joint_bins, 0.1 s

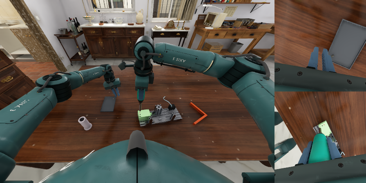R joints 89 19 -80 101 -89 98 -3, 412 -19 268, 1 2 -100, 100 -9 0, 36. L joints 78 15 -101 36 -70 76 -155, 590 154 73, -15 -22 -96, -14 97 -20, 12. Torso joints 415. Base. Head 0 45. Camera 111 0 585, 71 0 -71, 0 -100 0

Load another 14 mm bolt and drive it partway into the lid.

125 129 125 130 124 125 129 1 130 133 121 140 116 119 124 27 128 128 128 128 128 128
